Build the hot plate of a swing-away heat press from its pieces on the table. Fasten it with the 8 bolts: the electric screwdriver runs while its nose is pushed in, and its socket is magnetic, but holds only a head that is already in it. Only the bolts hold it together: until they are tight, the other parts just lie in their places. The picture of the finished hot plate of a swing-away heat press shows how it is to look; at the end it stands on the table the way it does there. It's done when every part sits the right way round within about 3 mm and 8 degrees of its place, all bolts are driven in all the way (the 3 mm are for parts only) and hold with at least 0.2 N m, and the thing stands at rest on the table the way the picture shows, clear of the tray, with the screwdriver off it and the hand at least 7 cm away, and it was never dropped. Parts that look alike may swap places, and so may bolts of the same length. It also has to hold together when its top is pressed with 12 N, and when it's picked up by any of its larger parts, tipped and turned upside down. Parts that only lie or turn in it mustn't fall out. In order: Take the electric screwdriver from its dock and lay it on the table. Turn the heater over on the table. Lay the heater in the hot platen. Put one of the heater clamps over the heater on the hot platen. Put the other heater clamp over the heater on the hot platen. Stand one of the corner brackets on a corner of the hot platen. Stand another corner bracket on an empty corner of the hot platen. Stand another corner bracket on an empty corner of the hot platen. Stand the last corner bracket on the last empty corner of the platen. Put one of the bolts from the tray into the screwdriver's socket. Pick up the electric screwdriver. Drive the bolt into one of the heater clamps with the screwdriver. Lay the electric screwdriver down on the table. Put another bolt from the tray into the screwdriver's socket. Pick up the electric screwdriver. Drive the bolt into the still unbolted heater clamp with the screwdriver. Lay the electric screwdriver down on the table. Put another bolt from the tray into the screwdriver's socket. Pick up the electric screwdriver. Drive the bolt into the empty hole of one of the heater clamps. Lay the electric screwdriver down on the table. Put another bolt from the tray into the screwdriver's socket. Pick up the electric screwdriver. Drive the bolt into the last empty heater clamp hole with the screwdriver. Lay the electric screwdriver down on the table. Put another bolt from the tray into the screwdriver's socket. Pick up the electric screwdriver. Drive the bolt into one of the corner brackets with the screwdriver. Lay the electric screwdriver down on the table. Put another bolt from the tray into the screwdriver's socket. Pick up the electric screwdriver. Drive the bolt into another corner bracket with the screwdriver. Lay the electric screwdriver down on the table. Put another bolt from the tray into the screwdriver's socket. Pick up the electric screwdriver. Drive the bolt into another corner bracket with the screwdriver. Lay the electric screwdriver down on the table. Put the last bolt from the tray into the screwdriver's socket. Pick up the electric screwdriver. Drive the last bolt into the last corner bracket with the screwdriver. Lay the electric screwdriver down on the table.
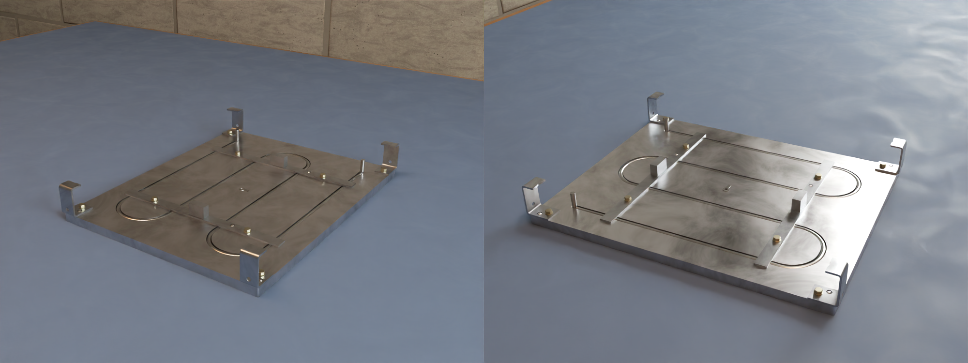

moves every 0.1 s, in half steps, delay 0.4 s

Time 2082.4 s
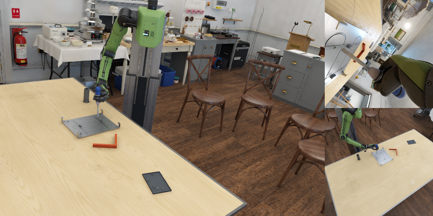C524 R424686671457502410590500457006t518538621i523560624m506557623r490543556e421641785

hold
hold
Rt499519492
hold
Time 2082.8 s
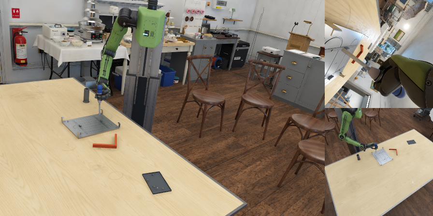C524 R425684675458502409591500458006t518538621i523560624m506557623r490543556e421640788

hold
hold
Rt499519492
hold
Rt498519492
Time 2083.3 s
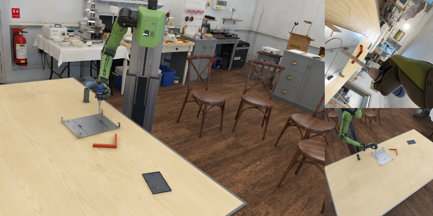C524 R426684675458502409591500458006t517538622i523560624m506557623r490543556e421640789

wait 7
Rt498518492
hold
hold
Ri498490497
Rt498518492
hold
hold
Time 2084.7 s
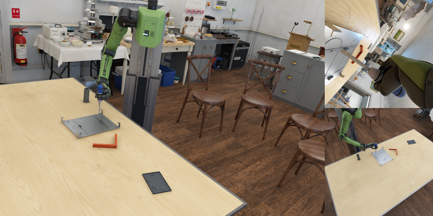C524 R425684675458502409591500458006t516537622i523560624m506557623r490543556e421640789

hold
hold
Rt497518493
hold
